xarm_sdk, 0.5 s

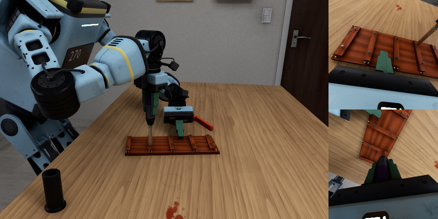R 438 -257 147, 0 0 -100, 75 -67 0, 30. L 532 -165 23, 17 -85 -50, -98 -19 -1, 0. Base. Camera 581 -1079 431, -11 94 -32, 99 12 1
right.set_servo_cartesian([438.4, -256.9, 147.3, 180.0, -0.3, 48.2])
right.set_gripper_position(229)
left.set_servo_cartesian([531.8, -165.3, 22.9, -179.2, -60.1, -79.7])
left.set_gripper_position(0)
base.move(0.0, 0.0, 0.0)

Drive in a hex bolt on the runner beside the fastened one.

right.set_servo_cartesian([437.7, -258.7, 141.4, 180.1, -0.2, 48.3])
right.set_gripper_position(0)
left.set_servo_cartesian([530.9, -162.8, 7.3, -180.1, -58.1, -79.0])
left.set_gripper_position(1)
